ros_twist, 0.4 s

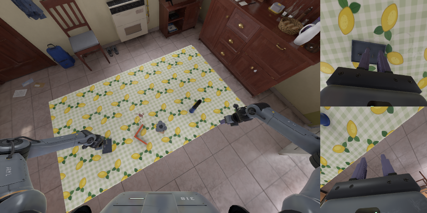R 399 -500 172, 1 0 -100, 0 -100 0, 42. L 245 469 48, -5 21 -98, 99 16 -1, 24. Base. Head 0 69. Camera 216 0 983, 36 0 -93, 0 -100 0

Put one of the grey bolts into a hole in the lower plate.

right_twist: {linear: {x: 0.000, y: 0.000, z: 0.000}, angular: {x: 0.00, y: 0.00, z: 0.00}}
right_gripper: {position: 0.042}
left_twist: {linear: {x: 0.008, y: 0.000, z: -0.016}, angular: {x: -0.22, y: -0.01, z: -0.51}}
left_gripper: {position: 0.009}
cmd_vel: {linear: {x: 0.000, y: 0.000}, angular: {z: 0.000}}
head: {pan: 0.00, tilt: 0.00}
